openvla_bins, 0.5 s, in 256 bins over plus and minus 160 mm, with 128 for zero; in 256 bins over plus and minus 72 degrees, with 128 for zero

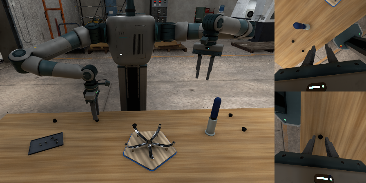R -236 136 930, 2 89 46, 2 46 -89, 40. L 339 -78 842, 1 89 46, -88 -22 43, 40. Camera 586, -1 -89 -46

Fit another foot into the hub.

128 135 132 128 128 128 54 128 128 128 128 128 128 80
